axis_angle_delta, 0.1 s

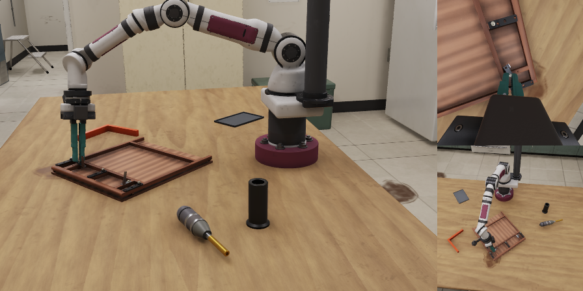R 552 -14 797, 7 22 -97, 94 32 14, 5. Camera 360 1285 1254, -13 -94 -33, -99 14 -2

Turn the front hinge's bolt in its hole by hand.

position: -0.2 0.3 -1.1; rotation: 0.00 0.01 1.00 1.0; gripper: 0.0
